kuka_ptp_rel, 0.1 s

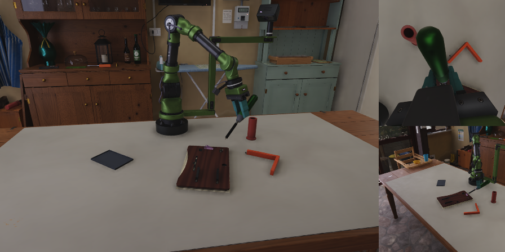R joints -5 7 39 119 -7 46 -83, 273 281 163, 12 29 -95, 92 33 22, 33. Camera 1257 -93 507, -92 14 -36, 15 99 0

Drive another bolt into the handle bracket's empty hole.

PTP_REL {A1 3.56, A2 -1.94, A3 -1.45, A4 1.33, A5 6.96, A6 2.43, A7 -8.06}
GRIP(0.0)
